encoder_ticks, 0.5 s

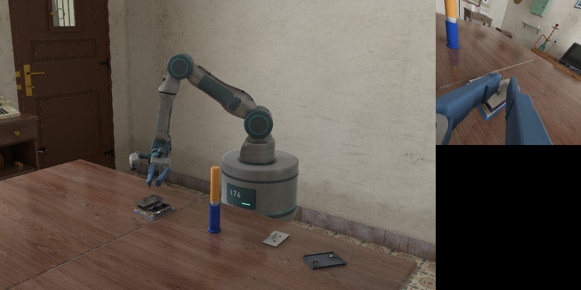R joints 60 50 122 85 73 3, 445 -248 855, 80 51 -31, 56 -83 9, 17. Torso joints 142. Base. Camera 1752 979 1505, -79 -55 -27, -57 82 1
2730,2615,3434,3019,2875,2083,17,142,0,0,2048

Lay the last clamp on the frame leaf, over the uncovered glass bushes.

2720,2572,3473,3008,2858,2083,45,142,0,0,2048
